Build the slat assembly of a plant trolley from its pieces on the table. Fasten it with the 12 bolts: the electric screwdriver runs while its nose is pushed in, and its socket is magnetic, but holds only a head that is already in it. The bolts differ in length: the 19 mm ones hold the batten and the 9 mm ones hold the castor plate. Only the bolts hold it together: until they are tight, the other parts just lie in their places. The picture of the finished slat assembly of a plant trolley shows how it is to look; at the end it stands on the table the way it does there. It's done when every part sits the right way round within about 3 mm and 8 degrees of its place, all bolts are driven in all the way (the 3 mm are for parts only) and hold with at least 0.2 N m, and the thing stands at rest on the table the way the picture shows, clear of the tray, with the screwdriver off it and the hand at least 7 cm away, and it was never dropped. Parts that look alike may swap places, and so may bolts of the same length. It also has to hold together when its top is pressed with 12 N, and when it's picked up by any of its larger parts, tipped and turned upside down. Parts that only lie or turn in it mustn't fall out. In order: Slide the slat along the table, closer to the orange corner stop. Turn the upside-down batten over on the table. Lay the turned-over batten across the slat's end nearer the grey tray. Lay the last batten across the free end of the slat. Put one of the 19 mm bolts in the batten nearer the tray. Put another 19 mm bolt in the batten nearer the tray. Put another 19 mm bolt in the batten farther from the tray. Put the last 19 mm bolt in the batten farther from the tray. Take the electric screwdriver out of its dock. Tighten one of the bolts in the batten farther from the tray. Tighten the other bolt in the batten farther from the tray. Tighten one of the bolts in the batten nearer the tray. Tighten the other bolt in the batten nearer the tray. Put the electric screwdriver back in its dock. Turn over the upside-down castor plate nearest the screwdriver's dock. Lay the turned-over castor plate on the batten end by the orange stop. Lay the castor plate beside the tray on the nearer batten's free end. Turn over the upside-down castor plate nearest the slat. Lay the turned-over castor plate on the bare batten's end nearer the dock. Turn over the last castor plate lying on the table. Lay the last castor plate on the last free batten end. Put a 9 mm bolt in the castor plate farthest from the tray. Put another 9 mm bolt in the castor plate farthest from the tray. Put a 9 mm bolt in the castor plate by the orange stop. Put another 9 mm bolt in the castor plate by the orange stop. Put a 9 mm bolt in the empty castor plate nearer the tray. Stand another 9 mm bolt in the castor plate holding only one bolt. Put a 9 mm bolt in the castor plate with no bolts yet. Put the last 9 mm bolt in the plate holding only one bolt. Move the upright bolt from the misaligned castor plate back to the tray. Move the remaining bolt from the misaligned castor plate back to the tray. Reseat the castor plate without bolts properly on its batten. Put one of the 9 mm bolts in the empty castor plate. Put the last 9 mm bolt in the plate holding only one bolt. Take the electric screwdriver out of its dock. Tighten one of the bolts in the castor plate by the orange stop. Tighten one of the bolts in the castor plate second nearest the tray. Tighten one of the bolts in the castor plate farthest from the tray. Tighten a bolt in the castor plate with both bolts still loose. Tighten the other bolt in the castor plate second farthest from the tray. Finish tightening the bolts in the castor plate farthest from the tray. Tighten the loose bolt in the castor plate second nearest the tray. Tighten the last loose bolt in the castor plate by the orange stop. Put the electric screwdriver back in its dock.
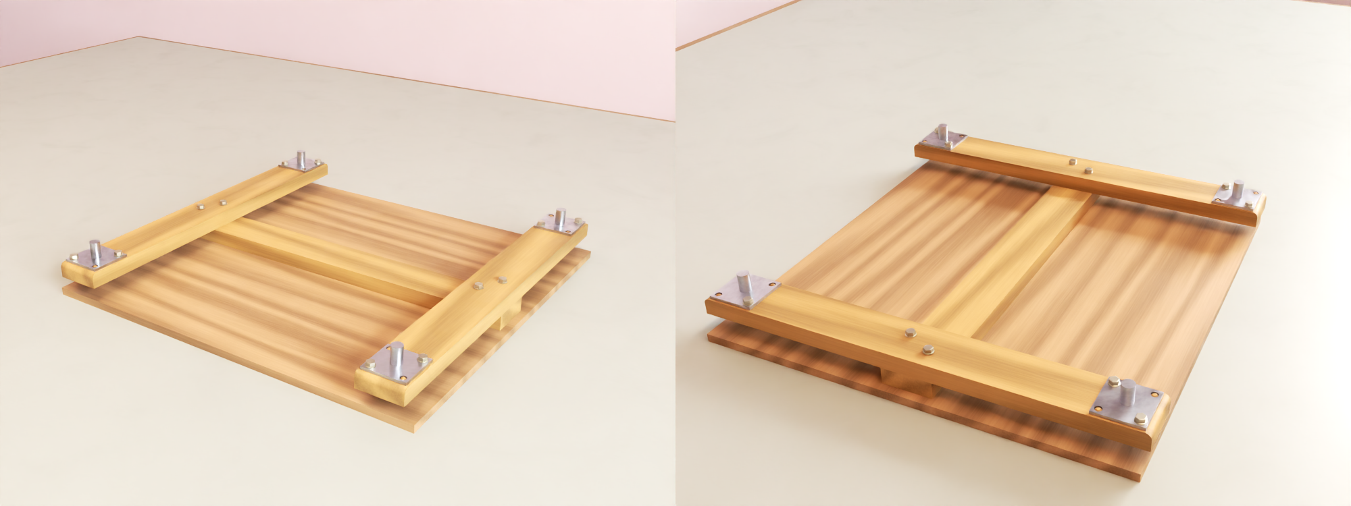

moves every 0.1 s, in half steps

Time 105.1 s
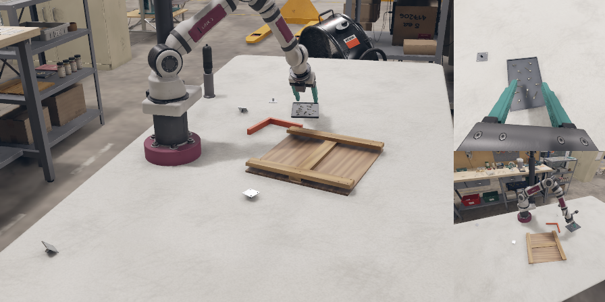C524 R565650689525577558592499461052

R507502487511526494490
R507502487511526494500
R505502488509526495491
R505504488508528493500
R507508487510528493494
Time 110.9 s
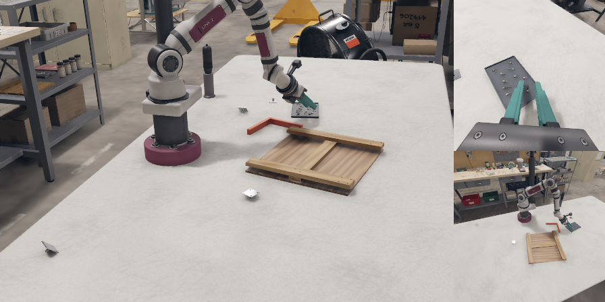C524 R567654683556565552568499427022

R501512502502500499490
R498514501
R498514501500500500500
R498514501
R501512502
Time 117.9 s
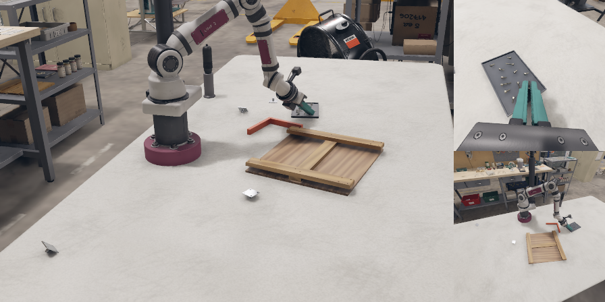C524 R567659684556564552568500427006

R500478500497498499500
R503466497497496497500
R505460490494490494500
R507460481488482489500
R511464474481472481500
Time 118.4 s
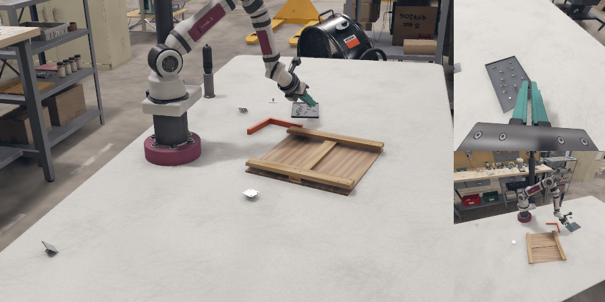C524 R568650681555564553575490435006

R514468466477466474500
R515474460475462472500
R512478458472460471500
R512482458470460472500
R514486458470460472500
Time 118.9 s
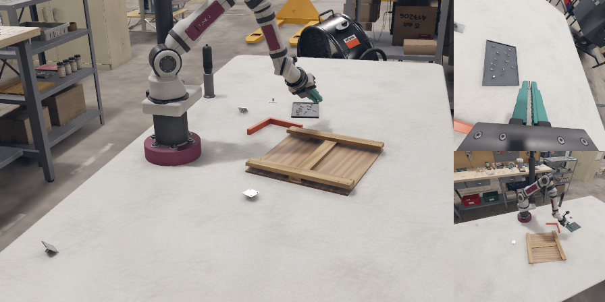C524 R572643670552564557585456471006

R513488456471460469500
R511486457471460469500
R510486459470462472500
R510488459470462472500
R508490458469462470500
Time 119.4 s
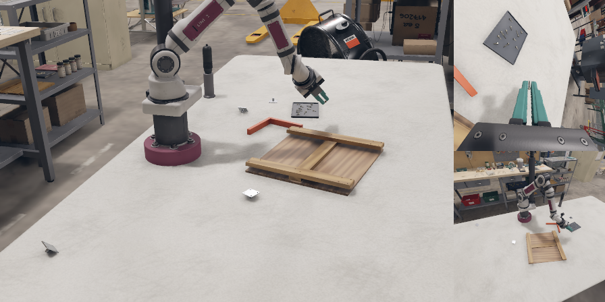C524 R575640659549565559571432516006

R506492458469460470500
R506492458470460472500
R506492458470462472500
R504492459468462472500
R503496457468462472500
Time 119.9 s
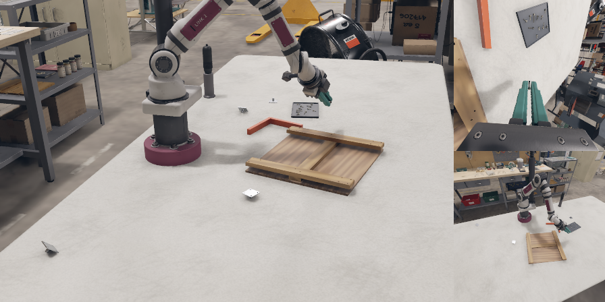C524 R577638648546568557537427557006

R503498457469460474500
R503498457469460474500
R501500458469460474500
R499500456469460474500
R499502456467460475500
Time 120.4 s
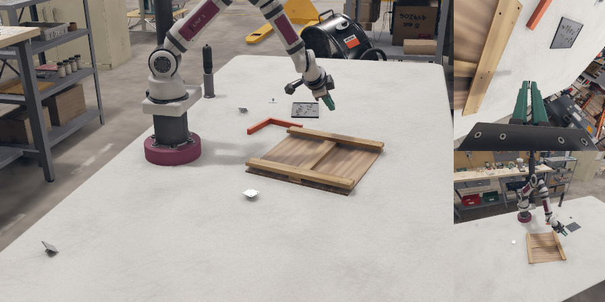C524 R577637636542573554493443582006

R501502456467460475500
R499504456467460477500
R498506459467460477500
R497508457468460479500
R495510458466458479500
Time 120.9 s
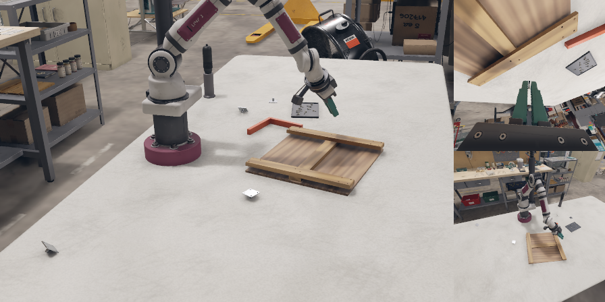C524 R577639624540579547451475584006

R495514458467460481500
R496514461470464484500
R497512470477472488500
R498510480485482492500
R499506490492490494500
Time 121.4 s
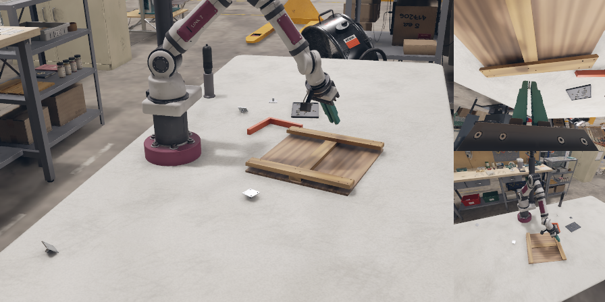C524 R576642616538583540429498571006

hold
hold
hold
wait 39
R500504500
R499510498
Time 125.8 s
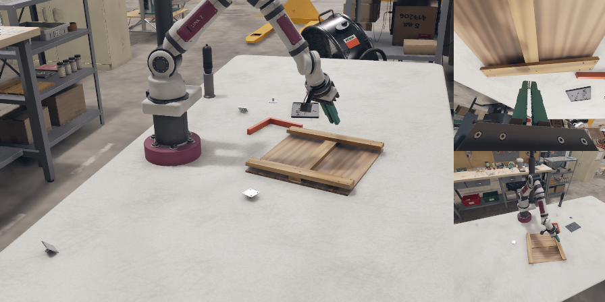C524 R576642616539583540429499570006

R501518497
R502524499
R500526500
R499524498498500501500
R499518498
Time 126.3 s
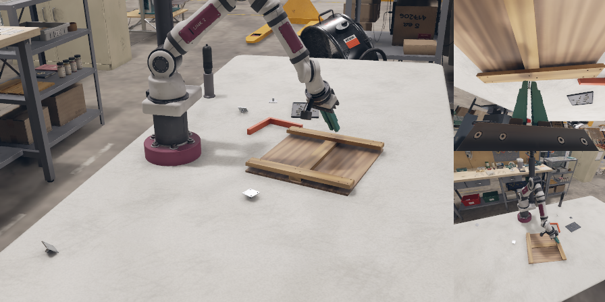C524 R576648616538583540429499570006

R500512500
R500508500
R500506500
R500504500
R500504500
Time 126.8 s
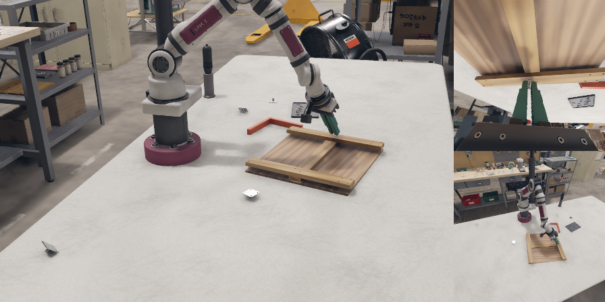C524 R576650616538583540429499570006

R500504500
hold
hold
R501502502
hold
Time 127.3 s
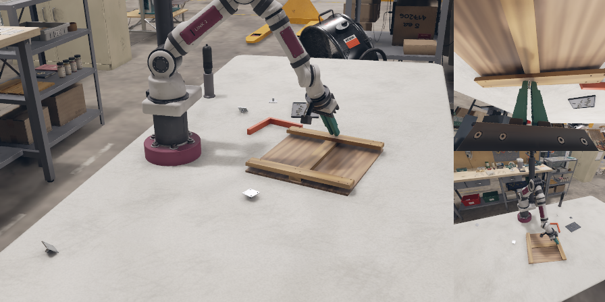C524 R576651616538583540429499570006

R500502500
hold
R501502497
hold
R500500500
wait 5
R500502500
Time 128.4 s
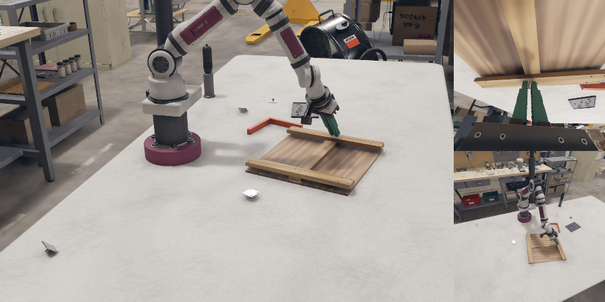C524 R576651616538583540429499570006

R498504501
R500506500
R500506500
R500504500
hold
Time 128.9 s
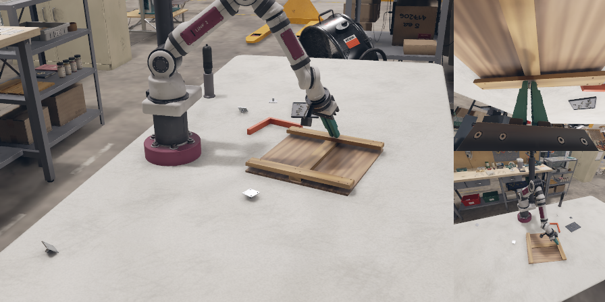C524 R576653616538583540429499570006

hold
hold
hold
R500500500500500500514
R500500500500500500504
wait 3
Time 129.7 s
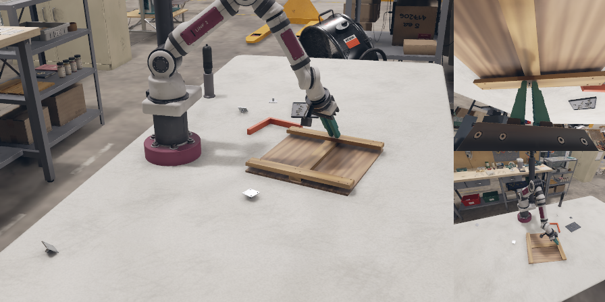C524 R576653616538583540429499570010

hold
hold
hold
hold
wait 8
R499496498
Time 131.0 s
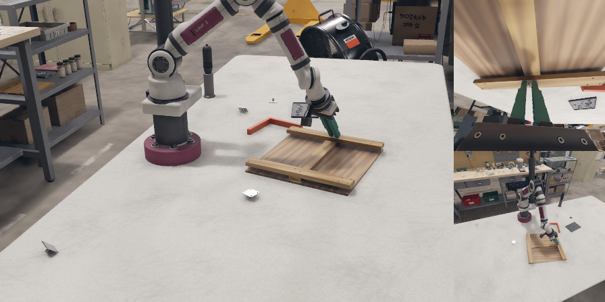C524 R576653616538583540429499570010

R497488497
R494480495
R496472499503502501504
R499466504506504505500
R504464518513510508500
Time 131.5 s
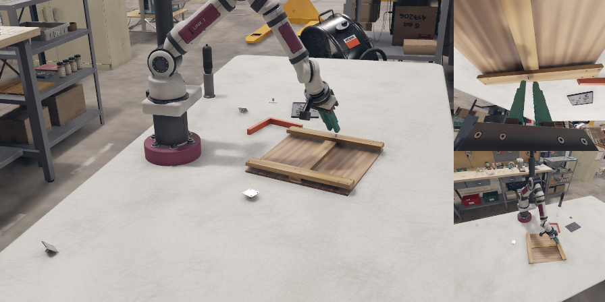C524 R575647616538583541430497571014

R510468537520518517500
R515474554526522523500
R515482567530526528500
R513492574531530532505
R511498576530530537500
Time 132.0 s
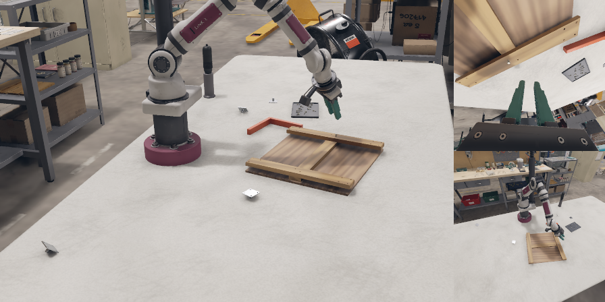C524 R578641630529580552451466580019

R512498578529530539503
R512500578525530540500
R508500579520530542500
R502502579516530545500
R497504578514530546503
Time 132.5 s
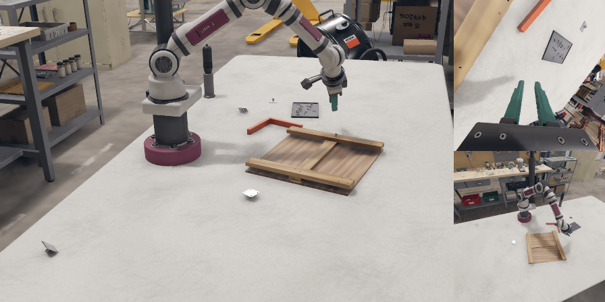C524 R580641651514578561492439579022

R497508578512530544500
R497510576508530546500
R494512575504530547500
R491514576500530546500
R486516576497530545500
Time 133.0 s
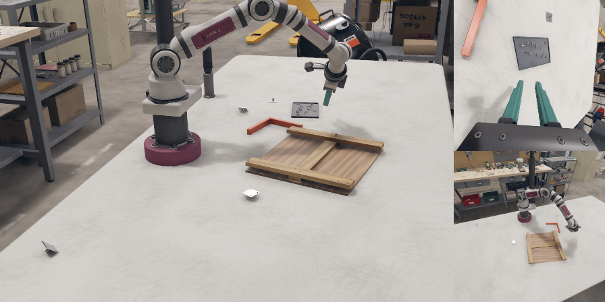C524 R578644671497578563540443572025

R484516574495532545500
R484518574491534545500
R482520575489534543500
R479522574487534540500
R479522567487534538500
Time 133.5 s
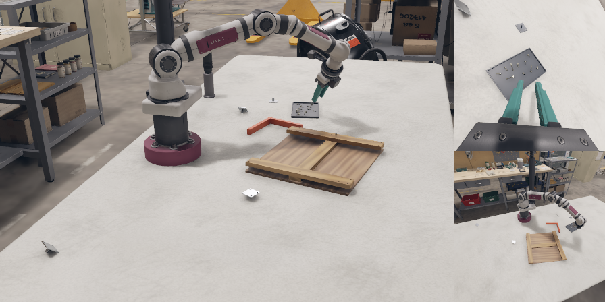C524 R573649691483580557577475558025

R481522560486530534500
R485520551488526527500
R489516537491518518500
R495510523495510510500
R499506511
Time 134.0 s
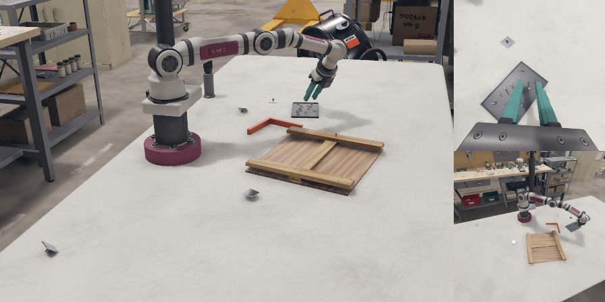C524 R568653703476582552590499543025

hold
R503500501502502499500
hold
R500500500500500500500
R499500498
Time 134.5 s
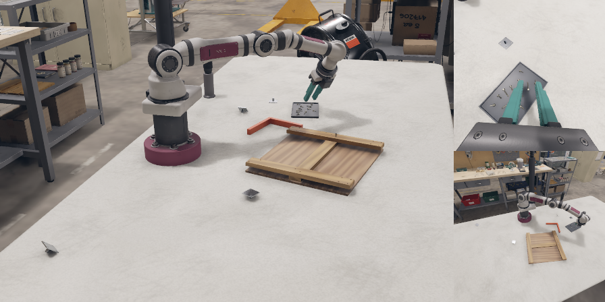C524 R568653703476582553591499542025

hold
hold
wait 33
R500500500500500500496
R500502500
R502506499500502500488
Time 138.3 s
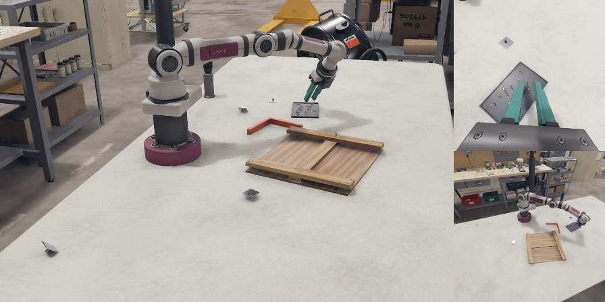C524 R568654703476582553591499542014

R501510497
R501512497
R502514499
R502516499
R500516500
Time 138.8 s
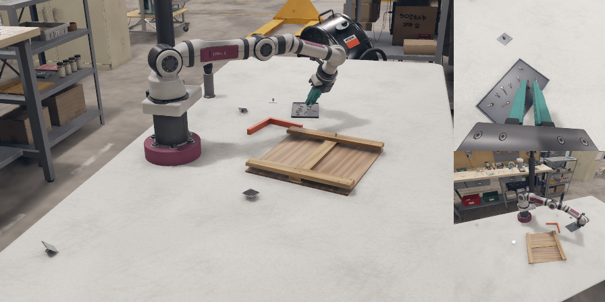C524 R569657702476582553591499542013

R500512500500500500503
R500510500
R500508500
R500506500500500500496
R500504500
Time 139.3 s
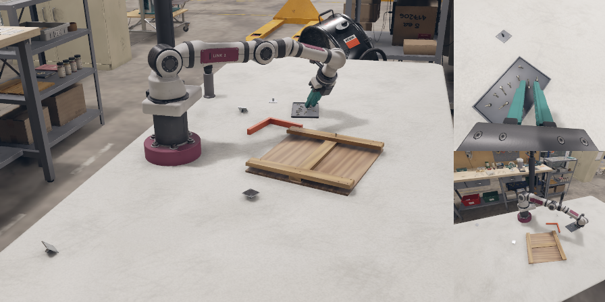C524 R569660702476582553591499542014

hold
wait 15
R500502500500500500488
hold
hold
hold
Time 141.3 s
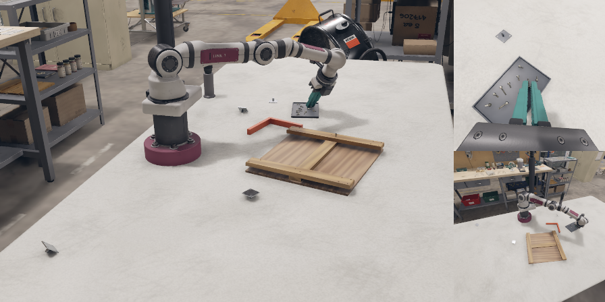C524 R569660702476582553591499542006

hold
hold
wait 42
R498496501
R498490501
R499478498
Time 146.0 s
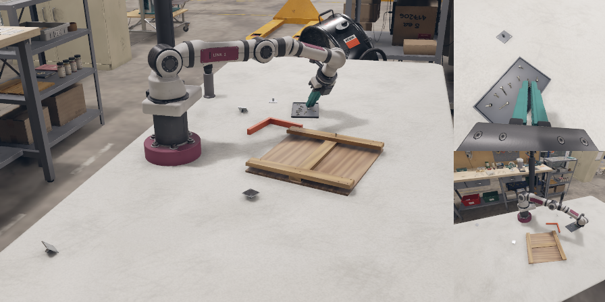C524 R569659702476582553591499542006

R501468496497502499500
R504458480490504495500
R505456463481504493500
R508458439470506491500
R512462419460510487500
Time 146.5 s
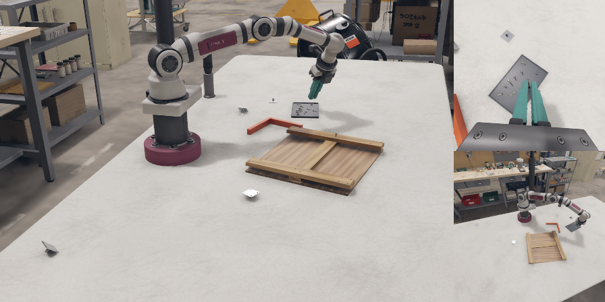C524 R570649695483589543592499538006

R514466405453512483500
R512468400448512483500
R509472395446512481500
R508480393446512481500
R508486393446512481500
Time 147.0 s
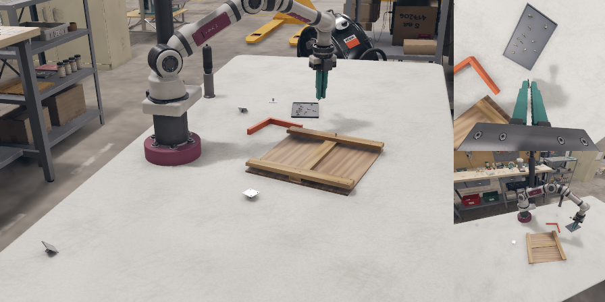C524 R573641668502600503596497528006

R506488393446514481500
R506490393446514481500
R505494396446514481500
R502500399445514480500
R498504400447512479500
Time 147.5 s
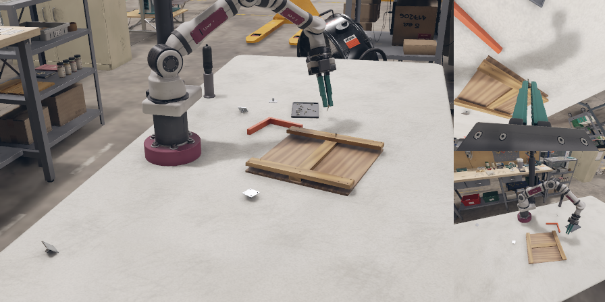C524 R575640641516589457598491518006

R495508409450512482500
R494508420455512485500
R496508440466508486500
R496508459478504490500
R498506480488502495500
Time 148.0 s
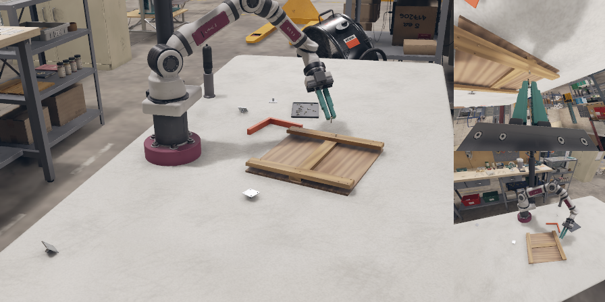C524 R574642622522567430597483515006

hold
R502500499497502499500
R500500500
R500500500500500500500
hold
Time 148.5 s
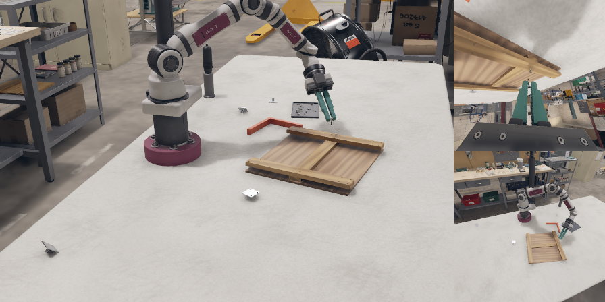C524 R574642621522565428597482514006

hold
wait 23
R500506500501500502500
R502512499499500504500
R502520499499500509500
R503524501501500510500
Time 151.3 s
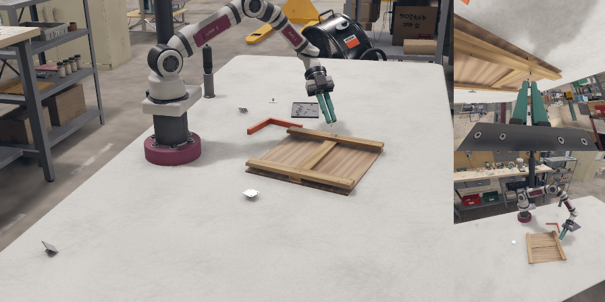C524 R574645621520566427598486514006

R503524501500500508500
R504522501500500506500
R502518499
R500512500
R500508500
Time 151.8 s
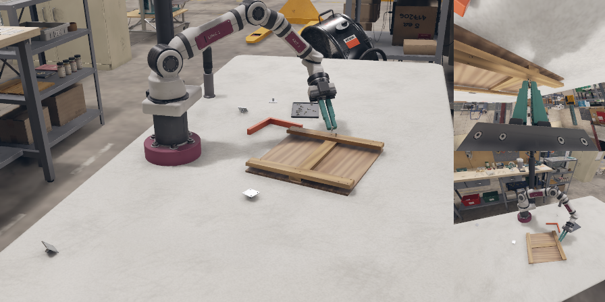C524 R575650621517567427599491514006

R500506500
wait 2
R500500500
R500502500
hold
R501502502
